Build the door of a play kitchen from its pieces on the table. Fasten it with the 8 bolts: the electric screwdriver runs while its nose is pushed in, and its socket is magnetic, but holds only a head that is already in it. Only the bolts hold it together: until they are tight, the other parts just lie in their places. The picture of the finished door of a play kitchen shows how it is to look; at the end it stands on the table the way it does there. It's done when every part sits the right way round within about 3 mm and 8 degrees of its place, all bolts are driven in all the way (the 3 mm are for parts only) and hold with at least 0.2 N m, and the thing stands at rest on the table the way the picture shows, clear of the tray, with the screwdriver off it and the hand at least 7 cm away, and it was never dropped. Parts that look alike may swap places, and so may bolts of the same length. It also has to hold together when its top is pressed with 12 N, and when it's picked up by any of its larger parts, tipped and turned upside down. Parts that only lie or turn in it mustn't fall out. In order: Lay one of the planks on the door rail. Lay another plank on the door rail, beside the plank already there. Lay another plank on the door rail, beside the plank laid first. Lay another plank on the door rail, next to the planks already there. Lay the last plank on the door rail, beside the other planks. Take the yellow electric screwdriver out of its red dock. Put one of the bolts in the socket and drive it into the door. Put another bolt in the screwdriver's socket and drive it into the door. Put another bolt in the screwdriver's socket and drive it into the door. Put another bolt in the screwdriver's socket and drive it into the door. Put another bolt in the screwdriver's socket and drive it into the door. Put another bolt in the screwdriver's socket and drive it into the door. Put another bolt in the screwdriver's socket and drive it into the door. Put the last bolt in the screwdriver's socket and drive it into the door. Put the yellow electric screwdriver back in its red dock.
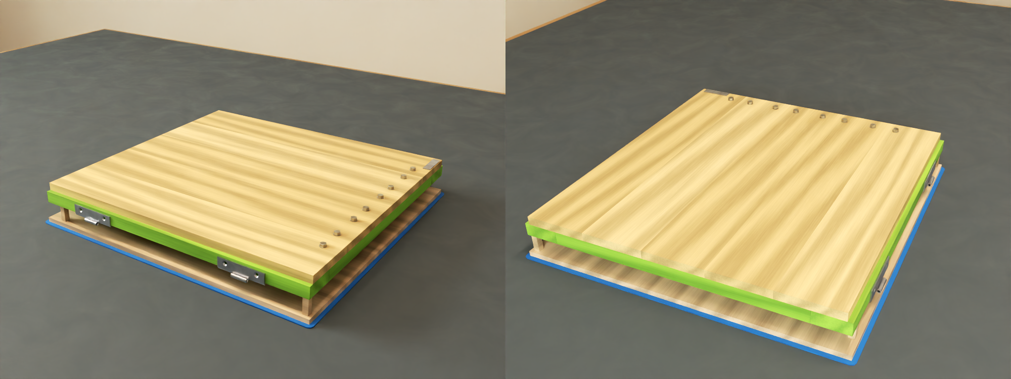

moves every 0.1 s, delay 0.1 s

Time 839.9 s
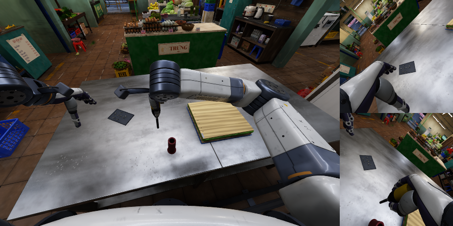C548 R484586329498600499475501597027t516524624i525566625m507567625r490543556l478542551e571560318 L416583324500600500499500400096t515512623i521394624m504394625r487393622l472396602e358553243 E500548

hold
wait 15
Rt502528491
hold
hold
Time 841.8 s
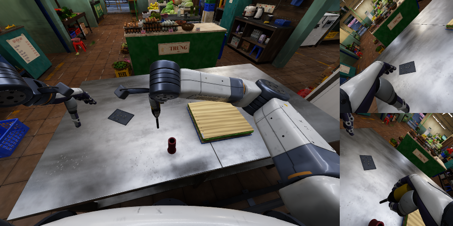C548 R485586329498600499475501597027t516524624i525566625m507567625r490543556l478542551e571560318 L417583324500600500499500400096t515512623i521394624m504394625r487393622l472396602e358553243 E500548

Rm499486494
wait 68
Rm499487495
hold
hold
hold
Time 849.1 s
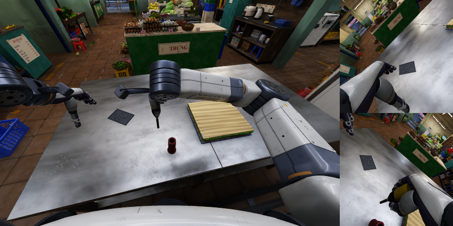C548 R485586329498600499475501597027t516524624i524566625m506567625r490543556l478542551e571560318 L417583324500600500499500400096t515512623i521394624m504394625r487393622l472396602e358553243 E500548

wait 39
Rt502528491
hold
hold
hold
hold
hold
hold
hold
hold
hold
hold
hold
Lm500501500
Li498500500m500515500r500508501l500501501
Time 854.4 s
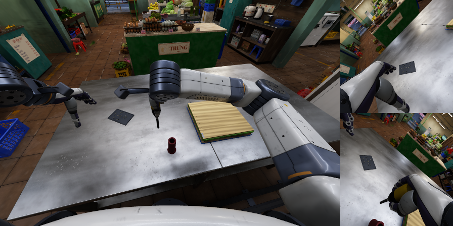C548 R485586329498600499475501597027t516524624i524566625m506567625r490543556l478542551e571560318 L417583324500600500499500400096t515512623i521394624m504394625r487393622l472396602e358553243 E500548

Li496500500m500547485r500538496l502520507
Li495500500m501555465r502563471l505552498
Lm502541453r502553450l507562471
Li498500500m502517465r502525452l505540452
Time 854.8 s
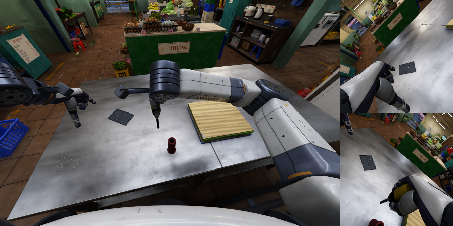C548 R485586329498600499475501597027t516524624i524566625m506567625r490543556l478542551e571560318 L417583324500600500499500400074t515512623i516395624m505452592r489456594l477449599e358553243 E500548

Lr501504474l502513463
Ll500500483
Ri497484495 Lr500500498
Lm500500499r500500498l500499497
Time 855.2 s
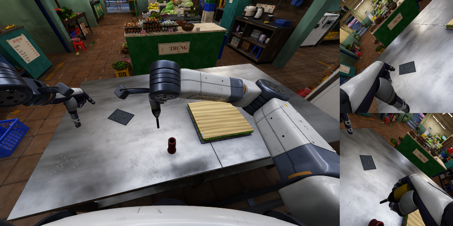C548 R485586329498600499475501597027t516524624i524566625m506567625r490543556l478542551e571560318 L416583324500600500499500400072t515512623i515394624m506457575r490460567l478462561e358553243 E500548

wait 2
Ll501500500
hold
R505499501500501500500 L499504502t500491502i500509502
R518498505500502500500 L497513508500502500500t500488502i500511502
R533497509500504500500 L495523516500504500500t500488501i500513501
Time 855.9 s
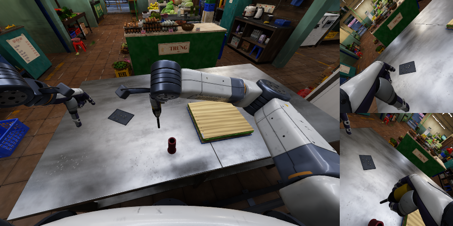C548 R488586330498600499476501597027t516524624i524566625m506567625r490543556l478542551e574561317 L416586326500600500498500400060t515505625i515403626m506456574r490460566l479461560e358554243 E500548

R545497513500506500500 L493531523500505500500t500491498i500511494
R549498514500507499500 L492535526500505500500t500491492i500510489
R549499515500507499500 L491536527501506500500t500489486i501511483
R548498514500507499500e541499480 L491537527501506500500t501489484i501510487
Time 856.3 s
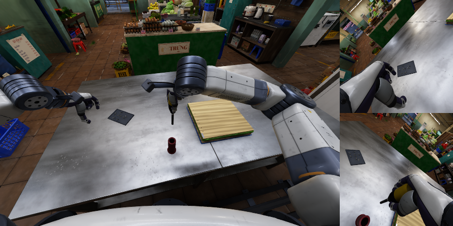C548 R507586336498600499485501599027t516524624i524566625m506567625r490543556l478542551e591562311 L412599336500600500491500400038t516491618i516419614m506456574r490460566l479461560e358557246 E500548

R549497512500506499500 L491537526501506500500t501488489i501510493
R550496508500506499500 L491535526501506500500t501488495i501510499
R552497504500506499500 L490533528501506500500t501490498i501512500
R551496500500505500500 L489530531501506500500t501491499i501511500
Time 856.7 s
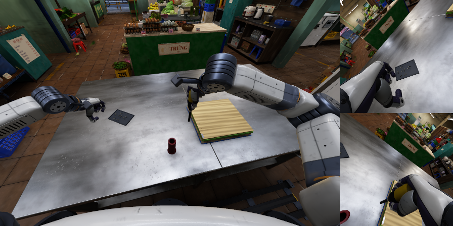C548 R528586340499600499494501600027t516524624i524566625m506567625r490543556l478542551e608563301 L409615347500600500482500402017t517476607i517432608m506456574r490460566l479461560e360562253 E500548

R551497497500504500500 L488528533501507500500i501505500
R551498492 L487526534501508500500t500496500i500504500
R549499488500502499500 L488525534501508500500t500496500i500501500
R548498484t502528490 L489525532501507500500t500502499i501505498m500500499r500500499l500500499
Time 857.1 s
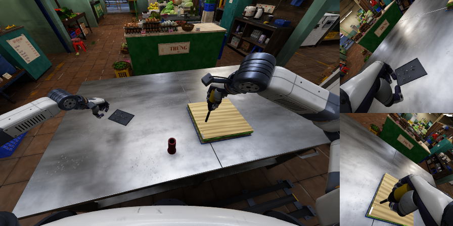C548 R549586337499600499498500600027t516524624i524566625m505566625r490543556l478542551e624563283 L403627362500600501471501404007t517469607i518439608m506457574r490460566l479461560e364569263 E500548

R549497481500501500500 L490525527501506500500t501496497i502509496m500500497r500500497l500500498
R550497479500501500500 L492525520501505501500t501490495i503513493m500500497l500500497
R551497479t502528491 L495525512t501488495i502511494m500500497r500500497l501500497
R547497481 L497524506t499504503i498493504m500500503r500500502l500500502
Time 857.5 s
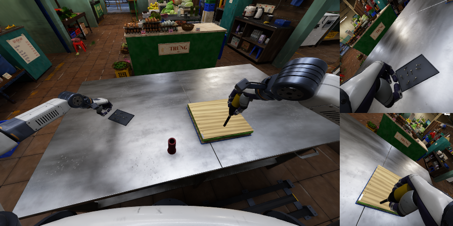C548 R570585329500600500500500600027t515524624i524566625m505567625r490543556l478542551e637558258 L400638371500600501464501407000t518462602i521450602m506457571r490460563l479461557e368575271 E500548

R538496486500501500500 L499521502t499504504r500500502l500500502
R525497491 L500517501
R512498496 L499509501500500500500r500500501l500500501
hold
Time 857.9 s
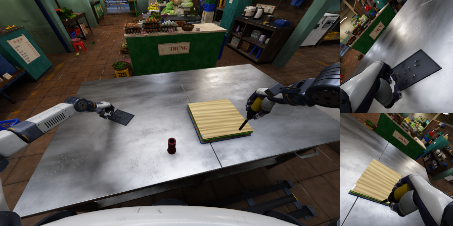C548 R582584325500600500500500600027t515524624i524566625m505567625r490543556l478542551e640553242 L400645372500600501464501407003t517466606i518441608m506457574r490460565l478461559e370578272 E500548

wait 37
Rt503528491
hold
hold
hold
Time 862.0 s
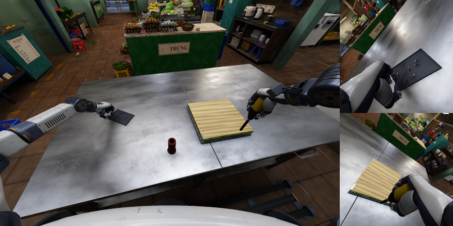C548 R582584325500600500500500600027t515524624i524566625m505566625r490543556l478542551e640553242 L400644371500600501464501407003t517466606i518440608m506457574r490460566l478461559e370578272 E500548

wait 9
L500496500
L500485500500497500500
L501477500500493500500
L501477501501487500500
L502481501501483500500
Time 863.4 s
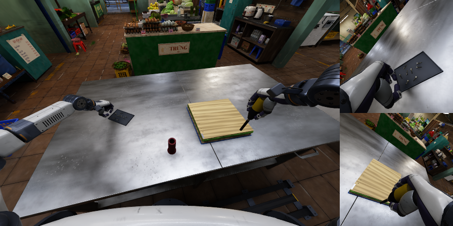C548 R582584325500600500500500600027t515524624i524566625m505566625r490543556l478542551e640553242 L400638372500600501471501404003t517466606i518440608m506457574r490460566l478461559e369576271 E500548

L503485501500482500500
L502486502500481500500
L502486502501481500500
L502486501501482500500
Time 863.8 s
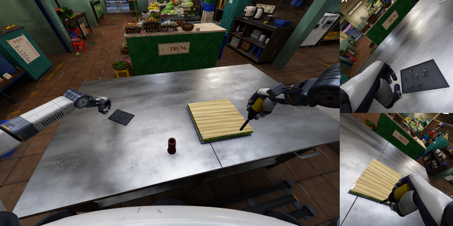C548 R582584325500600500500500600027t515524624i524566625m505566625r490543556l478542551e640553242 L401632372499600502497502400003t517466606i518440608m506457574r490460566l478461559e368575271 E500548

L502486501501482500500
Rm501487495 L502486501500481500500
L502486501500481500500
L501486500501481501500
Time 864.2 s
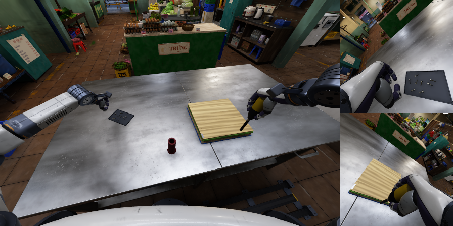C548 R582584325500600500500500600027t515524624i524566625m506567625r490543556l478542551e640553243 L402626373499600503524503403003t517466606i518440608m506457574r490460566l478461559e370575274 E500548

L502486500501482501500e506498511
Rm499487495 L502488501500482500500
L502490501500482500500
Rt504528491 L502493501500481500500
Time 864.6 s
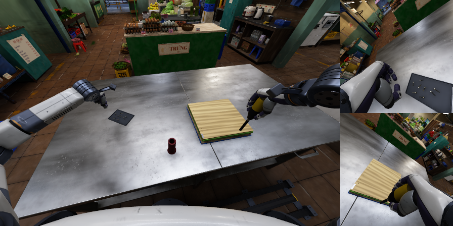C548 R582584325500600500500500600027t515524624i524566625m507567625r490543556l478542551e640553242 L402621373498600503549504413003t517466606i518440608m506457574r490460566l478461559e373575279 E500548

L503498501500481500500
L502504501500482501500
L502508501500482501500
L502510501500481501500
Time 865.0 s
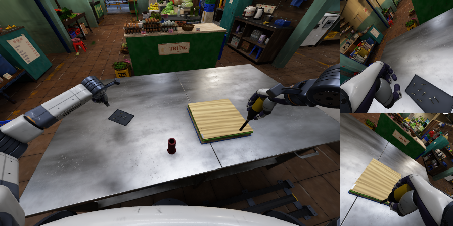C548 R582584325500600500500500600027t516524624i524566625m506566625r490543556l478542551e640553242 L403620374496600503571505429003t517466606i518440608m506457574r490460566l478461559e378578285 E500548

L502511500500482501500
L502511500500482501500e514505514
L502511501500481501500
L502509502500481501500
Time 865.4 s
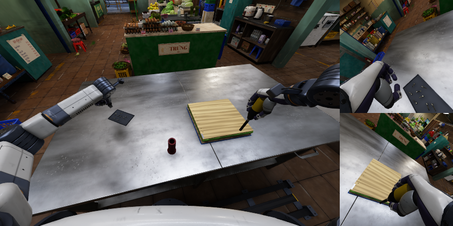C548 R582584325500600500500500600027t516524624i524566625m506566625r490543556l478542551e640553242 L404625374495600502587506451003t517466606i518440608m506457574r490460566l478461559e384581291 E500548

R500499500 L502510501500482500500
L502510501500482500500
L502510501500482501500
Rt502528490 L503510502500481501500
